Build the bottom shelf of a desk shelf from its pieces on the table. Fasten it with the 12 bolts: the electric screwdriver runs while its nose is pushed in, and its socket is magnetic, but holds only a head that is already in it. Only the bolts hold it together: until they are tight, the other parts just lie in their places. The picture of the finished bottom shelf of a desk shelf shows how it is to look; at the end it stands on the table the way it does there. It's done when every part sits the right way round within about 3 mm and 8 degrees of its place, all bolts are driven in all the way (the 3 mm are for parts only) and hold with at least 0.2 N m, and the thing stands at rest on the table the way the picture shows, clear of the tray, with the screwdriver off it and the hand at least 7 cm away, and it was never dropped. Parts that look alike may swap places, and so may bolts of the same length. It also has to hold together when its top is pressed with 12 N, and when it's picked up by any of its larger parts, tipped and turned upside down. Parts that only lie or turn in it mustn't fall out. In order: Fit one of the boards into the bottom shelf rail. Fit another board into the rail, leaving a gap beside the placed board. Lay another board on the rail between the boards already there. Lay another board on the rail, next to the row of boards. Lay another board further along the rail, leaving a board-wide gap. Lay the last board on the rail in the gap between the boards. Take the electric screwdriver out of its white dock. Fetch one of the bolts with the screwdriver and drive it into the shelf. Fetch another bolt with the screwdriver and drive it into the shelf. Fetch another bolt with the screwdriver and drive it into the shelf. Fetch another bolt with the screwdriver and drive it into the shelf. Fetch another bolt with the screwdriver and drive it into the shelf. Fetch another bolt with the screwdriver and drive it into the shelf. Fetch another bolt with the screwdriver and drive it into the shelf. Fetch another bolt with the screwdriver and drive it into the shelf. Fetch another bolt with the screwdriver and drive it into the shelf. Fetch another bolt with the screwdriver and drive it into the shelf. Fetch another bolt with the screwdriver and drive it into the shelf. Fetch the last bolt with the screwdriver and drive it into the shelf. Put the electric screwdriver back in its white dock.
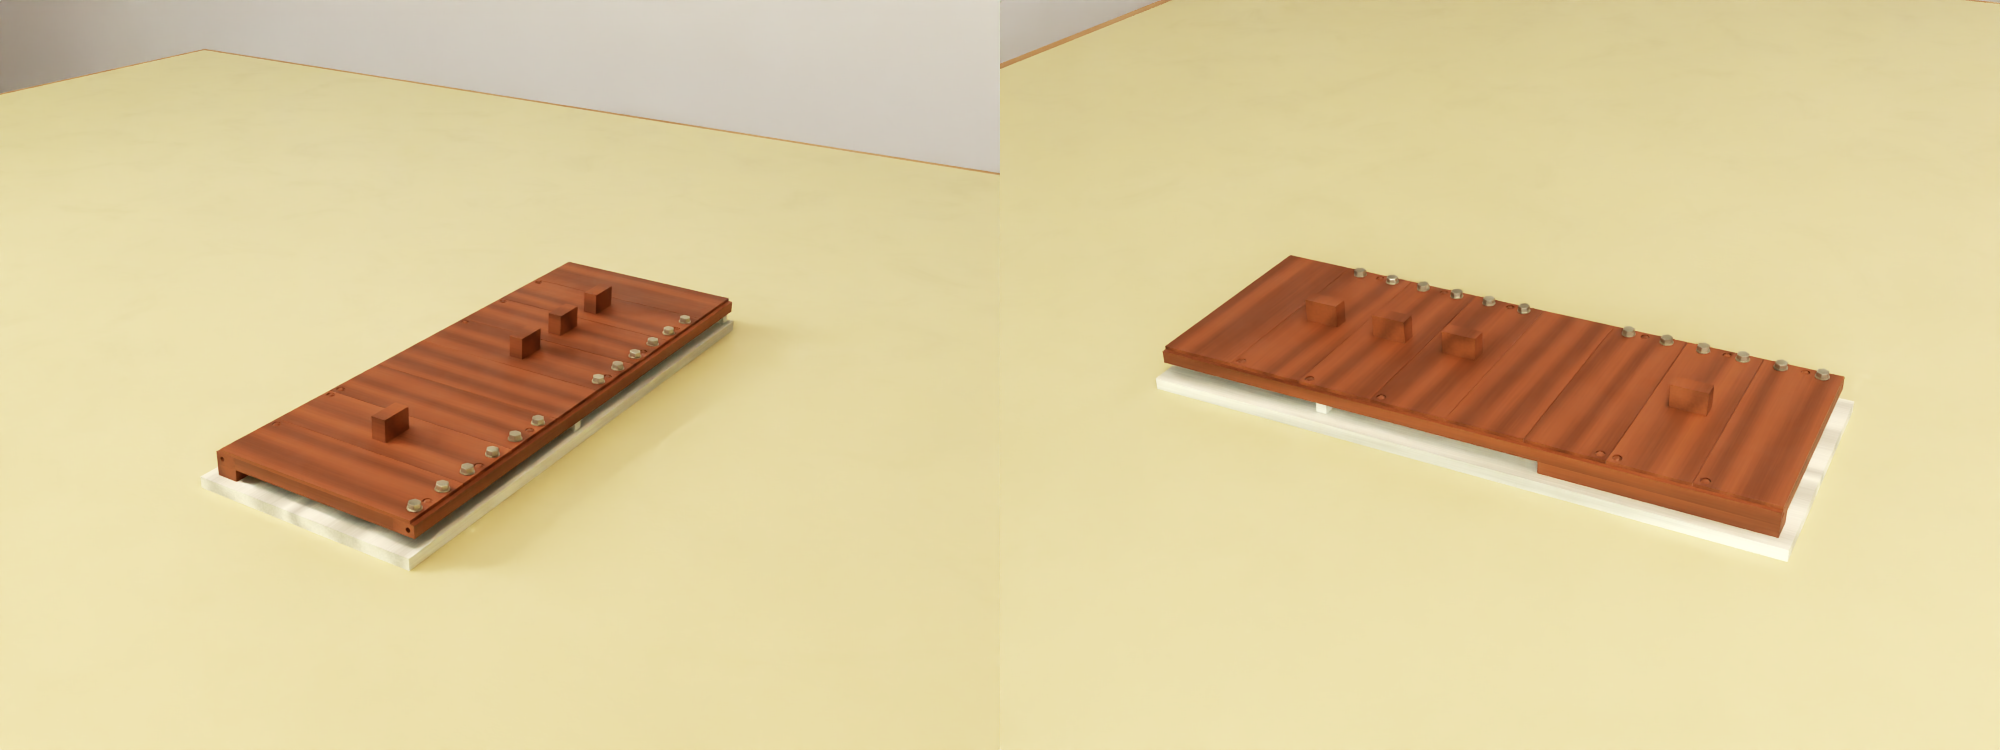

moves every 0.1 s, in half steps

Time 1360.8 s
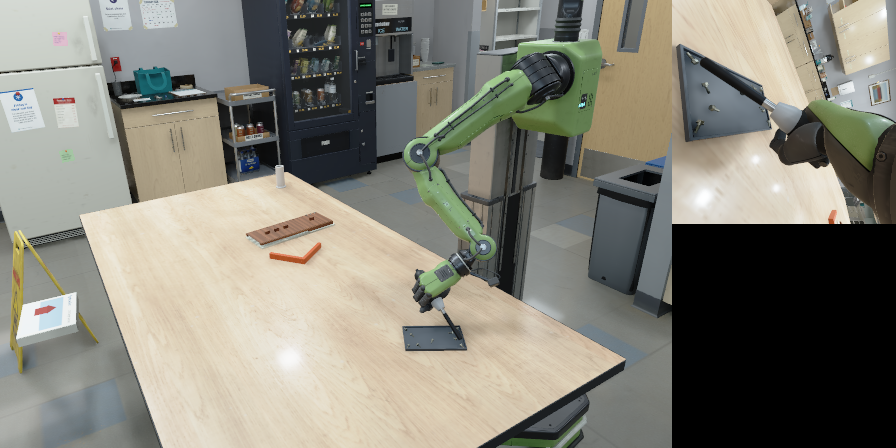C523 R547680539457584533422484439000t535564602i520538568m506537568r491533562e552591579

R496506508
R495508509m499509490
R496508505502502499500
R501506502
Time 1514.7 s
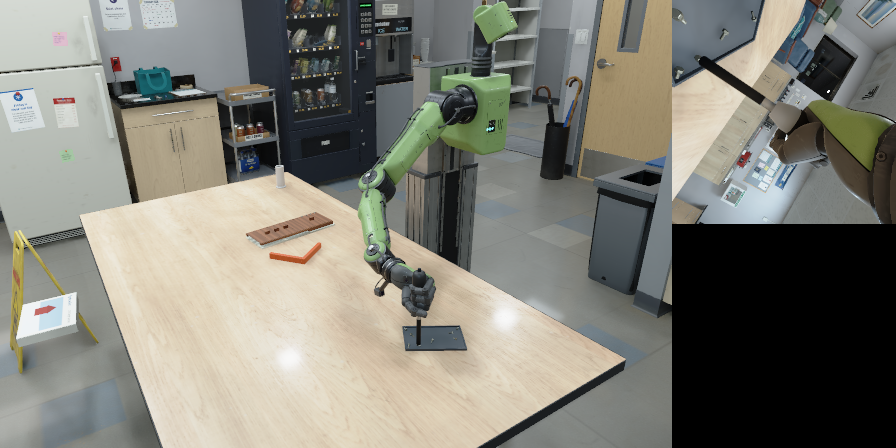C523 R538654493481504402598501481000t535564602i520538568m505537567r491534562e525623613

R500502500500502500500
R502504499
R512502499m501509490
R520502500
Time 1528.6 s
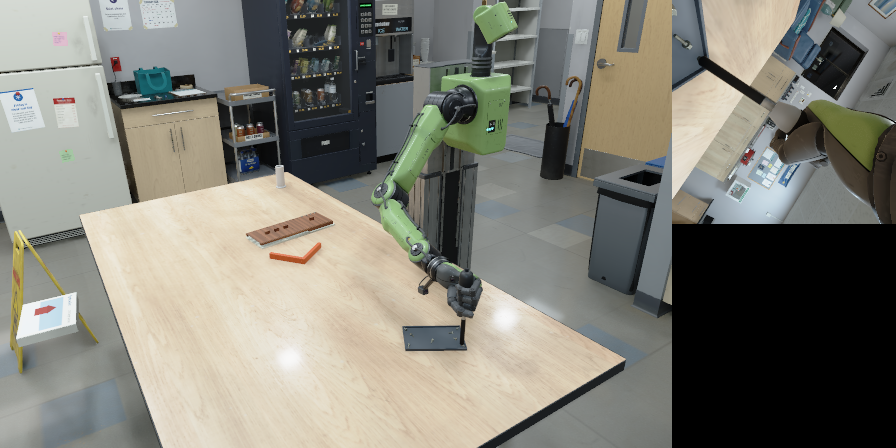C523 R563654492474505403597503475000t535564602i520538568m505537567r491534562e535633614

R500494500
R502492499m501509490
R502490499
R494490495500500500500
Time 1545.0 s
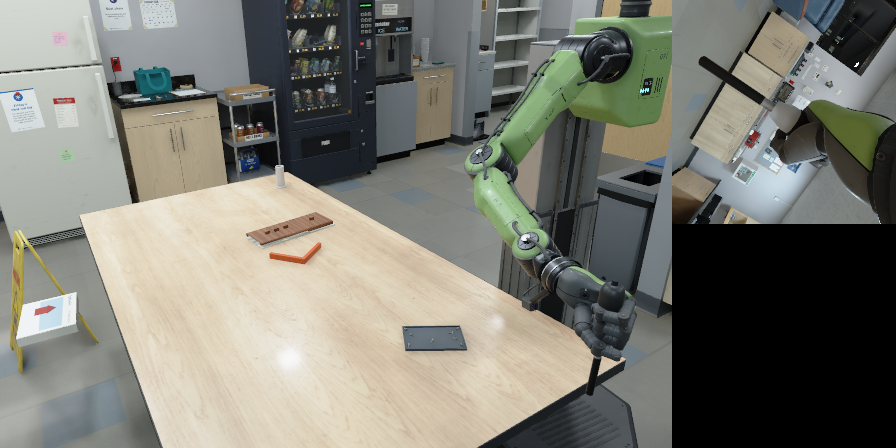C523 R579607396457508410590505457000t535564602i520538568m505537567r491534562e580582518

R432502510506504501500 B500500433
R466500509 B500500436
R502498503 B500500446
R537494492500498500500 B500500461
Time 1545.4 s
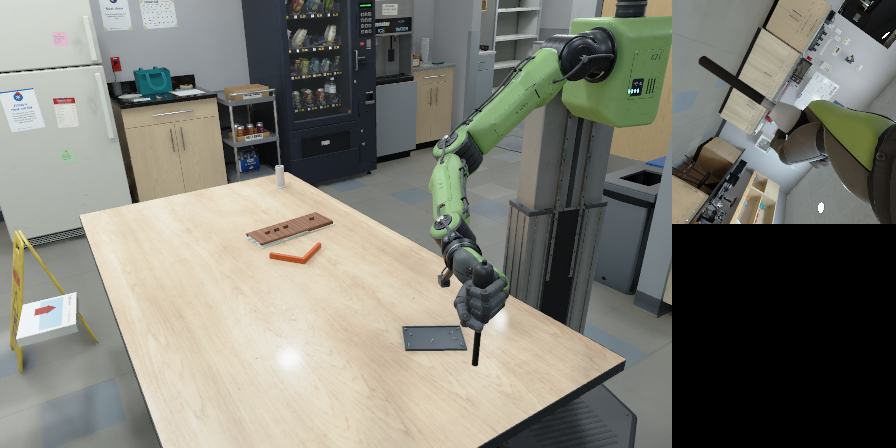C523 R542607417442509419581506442000t535564602i520538568m506537567r491534562e566579536

R568492480497496500500 B500500480
R589492471494494499500m500509491
R589492471493494501500
R568494480m499509491
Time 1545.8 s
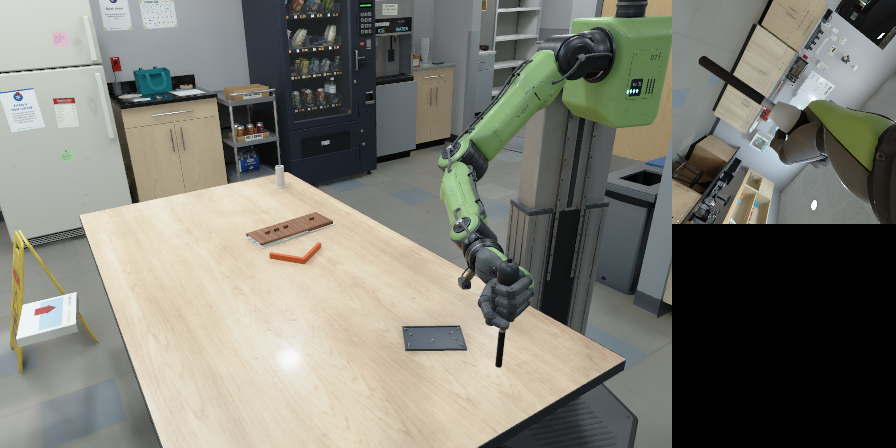C523 R555606414443505418582503443000t535564602i520538568m506537567r491534562e570584538

R537496492497498500500
R513498500
hold
hold
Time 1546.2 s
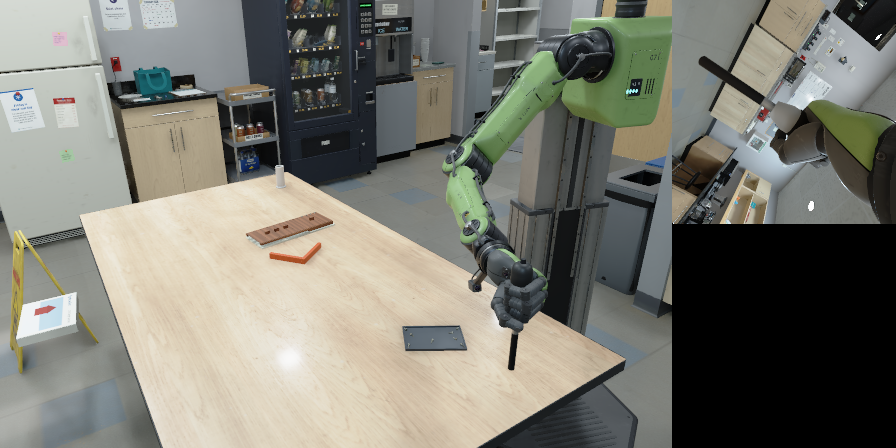C523 R558606413443504418582502443000t535564602i520538568m505537567r491534562e572587537

Rr498510493
hold
hold
R501498502
Rr499510492
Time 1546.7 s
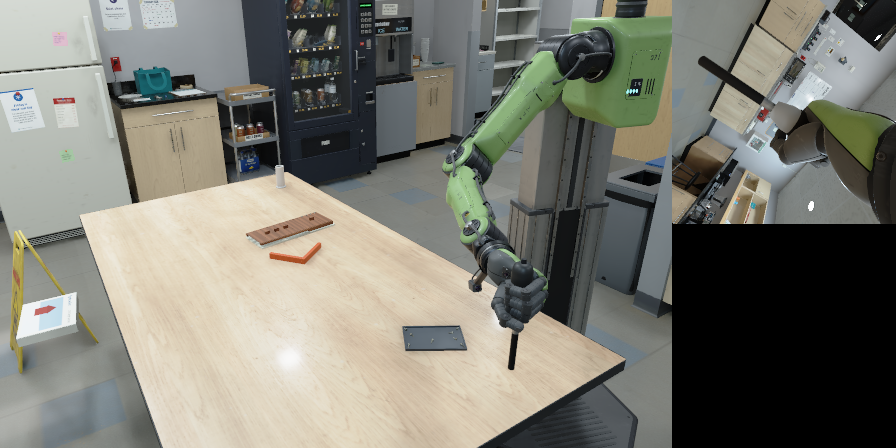C523 R558606413443504418582502443000t535564602i520538568m505537567r490534562e572587537

hold
R501498502m500509490
Rr500510492
hold
R499504506505502496500
R497516510508504491500
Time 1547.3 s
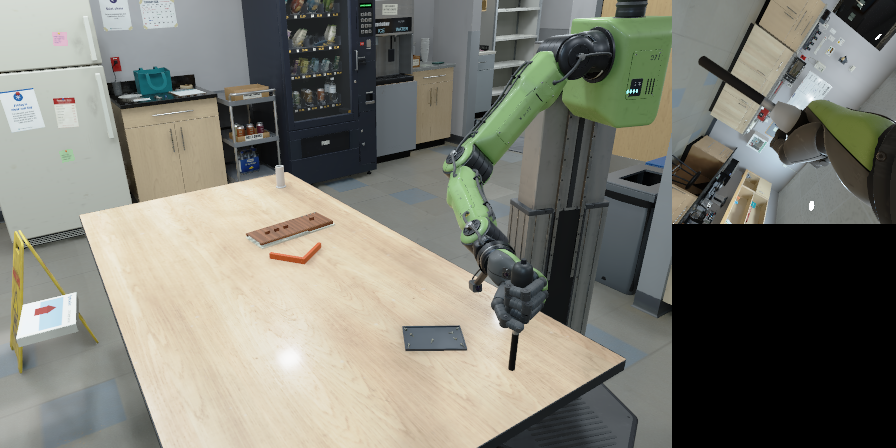C523 R558606413443504418582502443000t535564602i520538568m505537567r491534562e573587537

R494530518512508483500
R491542525517514476500
R489544529519516472500
R489546531519518470500
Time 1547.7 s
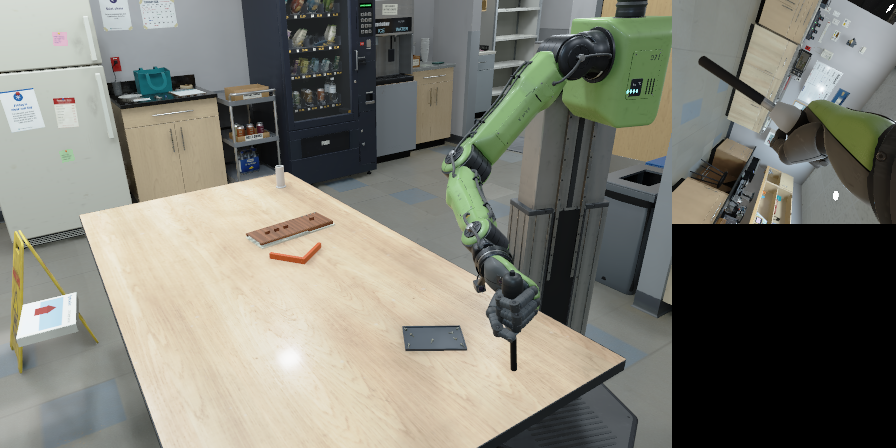C523 R555615417438522425577497436000t535564602i520538568m505537567r491534562e572587540

R489546534519520472500
R490544536519522472500r499510492
R488544537518522474500
R489542539516524472500m501509490
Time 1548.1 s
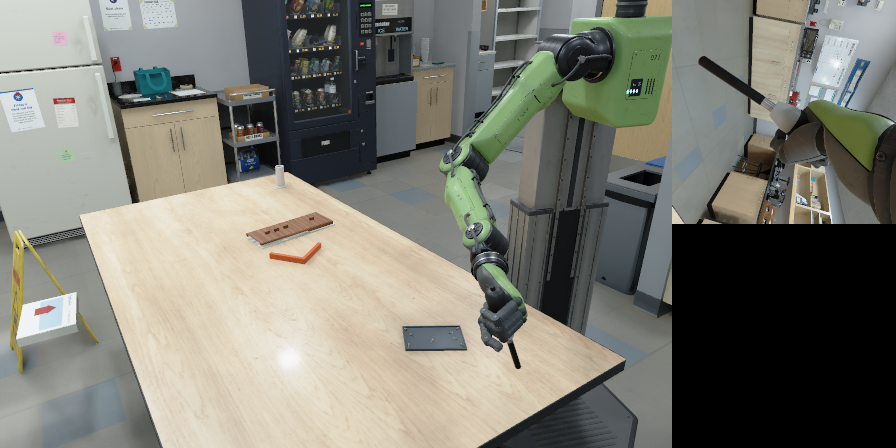C523 R553625423434541437566492425000t535564602i520538568m505537567r491534562e572588542

R489540541515524473500
R489538541513526475500
R490536543514526476500
R492536545513528477500
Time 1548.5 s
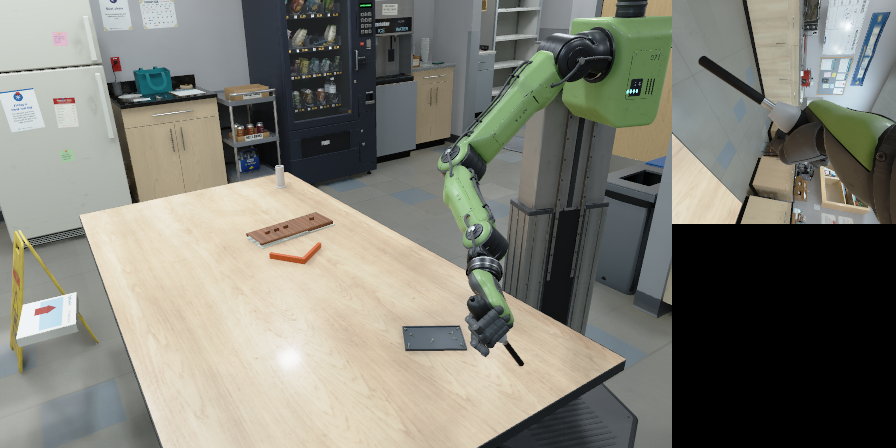C523 R549635433433561457547489412000t535564602i520538568m506537567r491534562e571588545

R492534545512528476500m500509490
R493536546510530477500
R494534548511530479500
R496532546510532480500m499509490
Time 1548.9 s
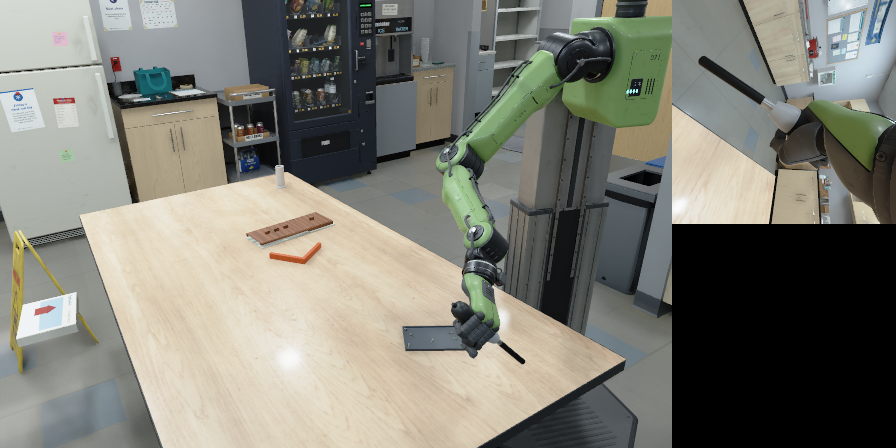C523 R547643443437573475525490404000t535564602i520538568m506537567r491534562e570588548

R493532546508532481500
R492532549508532481500
R494530551506534482500
R494530551506534482500i502507490
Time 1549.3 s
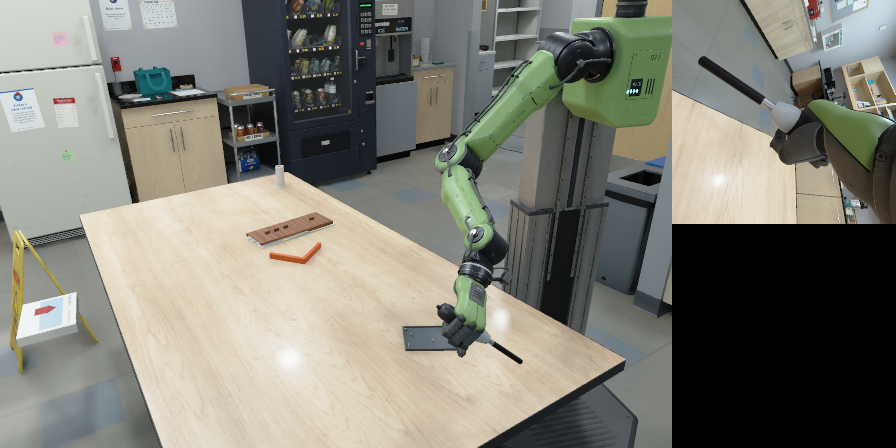C523 R545649452442581491504492400000t535564602i520538568m505537567r491534562e570588551

R494528551506534485500
R495526552505536486500
R496524551505536486500
R496524551504536489500i501507490
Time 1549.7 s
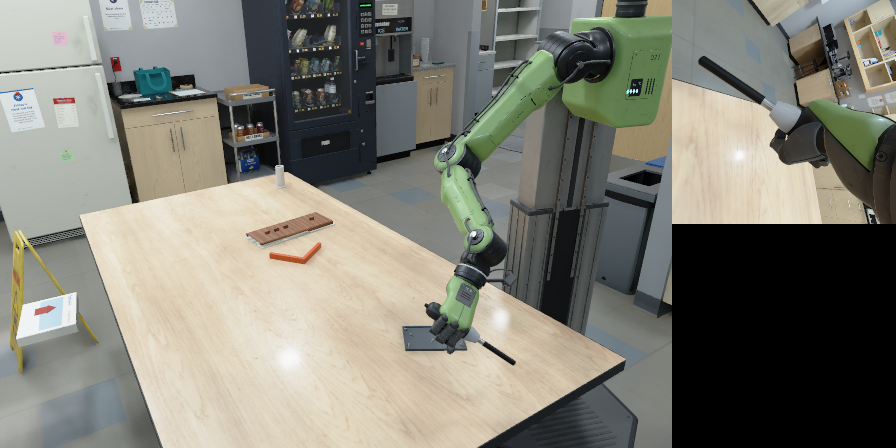C523 R544656465452587510474497403000t535564602i521538568m505537567r491534562e570589553

R496524551504536489500
R495524552503536490500
R496522554502536493500m500509490
R496522556502538493500
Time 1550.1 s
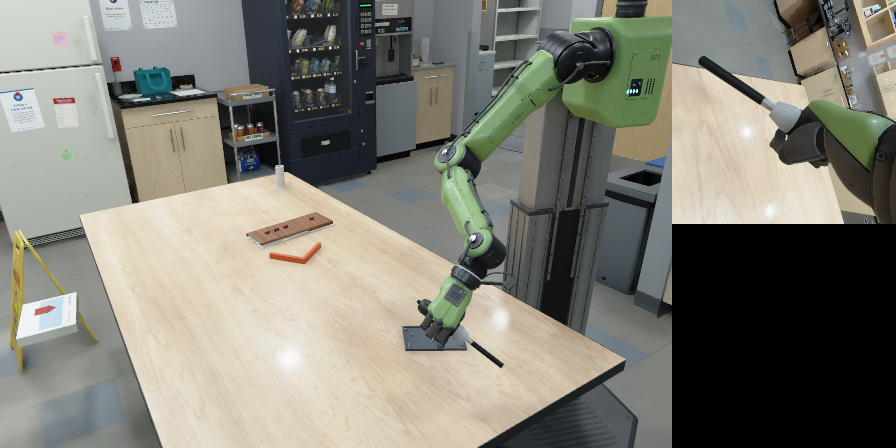C523 R543661477461589523450500414000t535564602i520538568m505537567r491534562e571590556

R497522555501538494500
R497522555502538496500
R499518557502538499500i500507490
R498518560502538499500
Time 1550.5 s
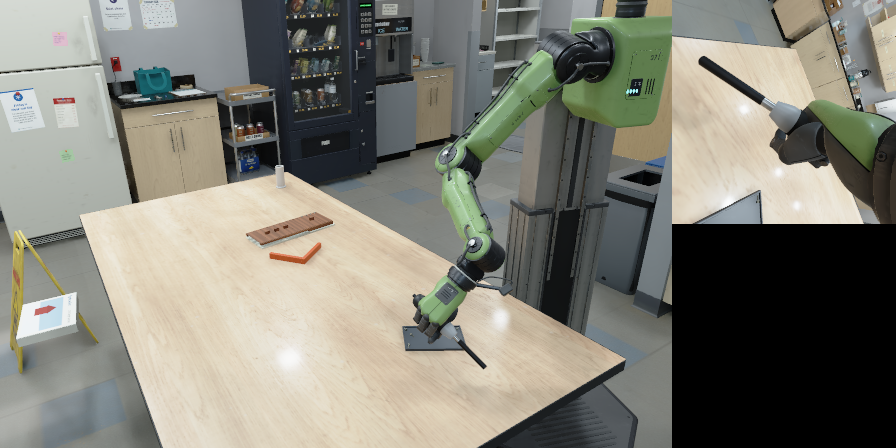C523 R542666489471590533428502431000t535564602i520538568m505537567r491534562e572591558

R498518560501538502500
R499518561501538502500
R501516560502538503500
R502516562501536504500r498510492
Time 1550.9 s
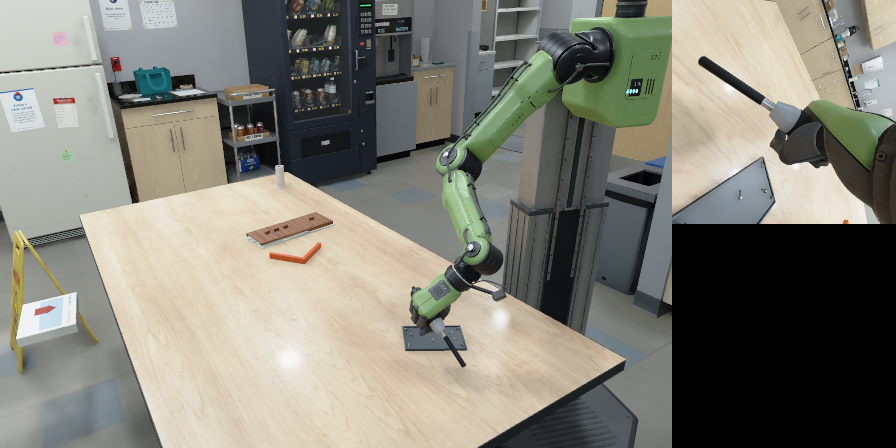C523 R542670502480589541412501453000t535564602i520538568m505537567r491534562e573593561

R505516565502536506500
R506518569502536506500i501507490
R506518569502538509500m501509491r499510492
R506516569503538510500
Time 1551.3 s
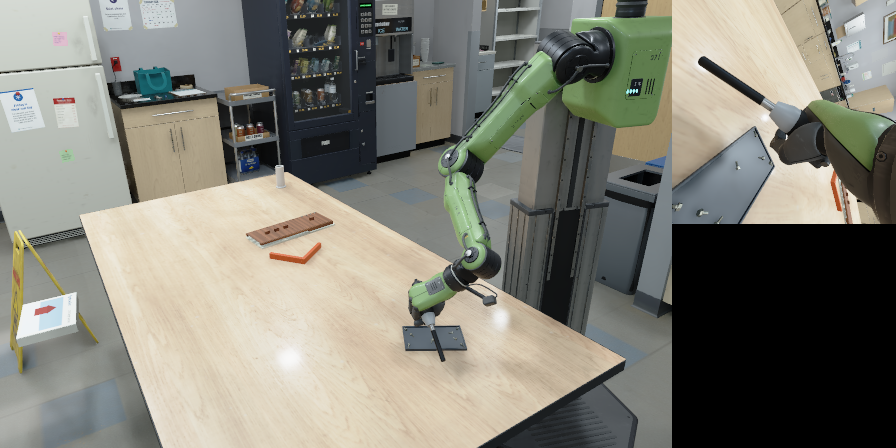C523 R543674517487588546402496479000t535564602i520538568m505537567r490534562e575594564

R508514572504536512500
R511514575504534512500
R515514577505534514500
R517514581507534515500
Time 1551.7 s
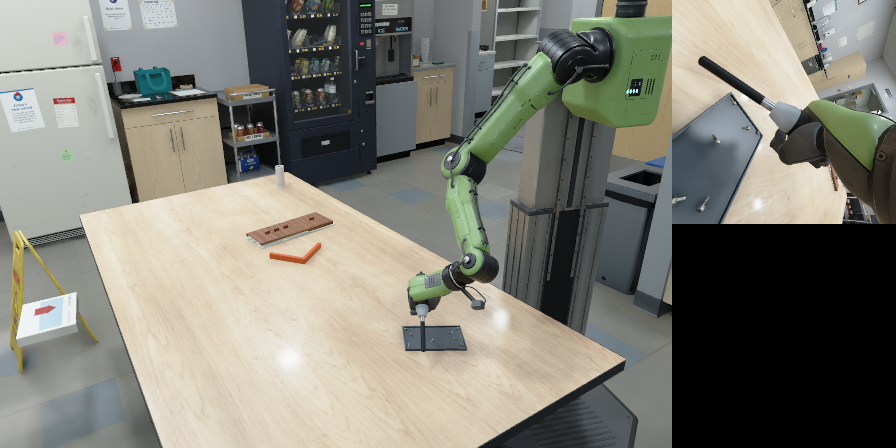C523 R545677530491586551401489501000t535564602i520538568m506537567r490534562e578596568

R516510573505530514500r500510492
R517508561506524511500m500509490
R512504539503516508500
R506502518502508503500i502506490
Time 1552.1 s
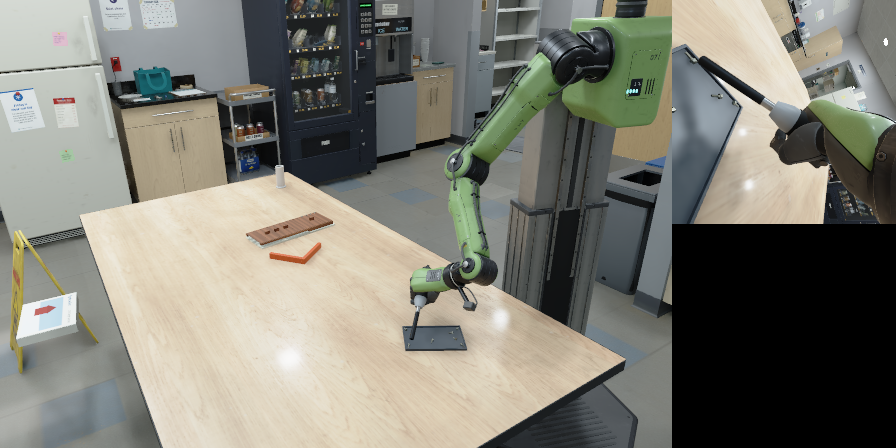C523 R549679546494583556404479521000t535564602i520538568m506537567r491534562e581598572

R502500503
hold
Rm499509490r499510492
R502500499497500500500i501507490
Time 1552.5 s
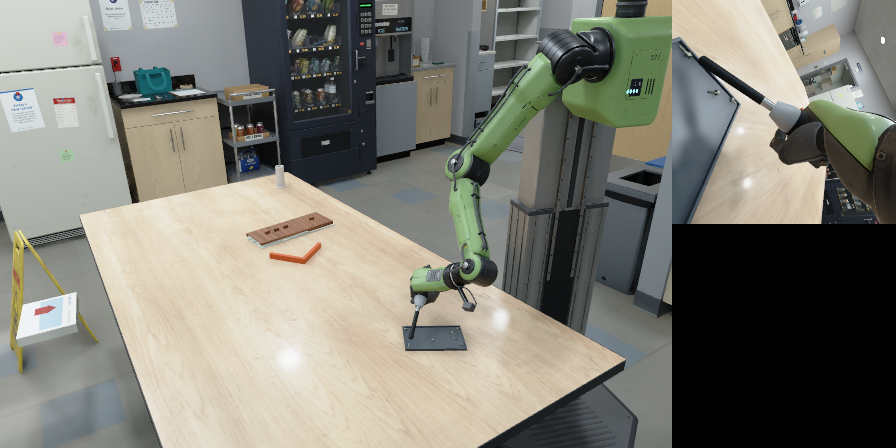C523 R549679546494582557405478521000t535564602i521538568m505537567r491534562e581598571

hold
hold
hold
hold
Ri500507490
hold
hold
hold
Rm500509490
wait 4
Ri501507490m501509490r498510492
R502498499
hold
Rr499510492
hold
hold
hold
Rm500509491
hold
hold
Rr500510492
Ri502507490
hold
Rm499509490
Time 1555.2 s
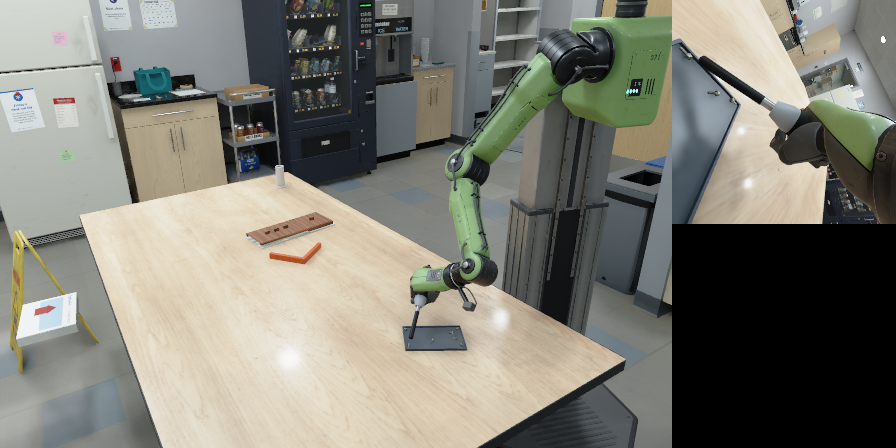C523 R549679546494582556405478521000t535564602i520538568m506537567r491534562e581598572

hold
Rr499510492
Ri501507490
hold
hold
hold
hold
Ri500507490
Rm500509490
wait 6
Rm501509490
Ri501507490r498510492
hold
hold
Rr499510492
hold
hold
Rm500509491
hold
hold
hold
Ri502506490
Rm499509490r500510492
hold
hold
hold
Ri501507490
hold
Rr499510492
R500500500
R492506503496496498500i500507490m500509490
R489510506495492496500
